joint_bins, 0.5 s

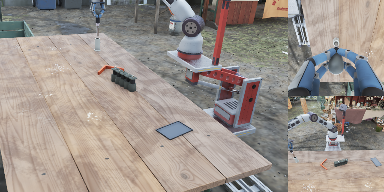R joints 49 45 59 -1 76 -49, 753 -532 1023, -1 0 -100, 100 0 -1, 3, tips 20 -8 144, 18 11 145, -18 13 145, -18 -12 146. Torso joints 380. Base. Camera 1535 1700 1544, -43 -79 -44, -89 44 7

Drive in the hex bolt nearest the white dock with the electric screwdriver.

128 128 125 128 131 128 0 128 128 128 128 128 128 128 128 128 128 128 128 128 128 128 128
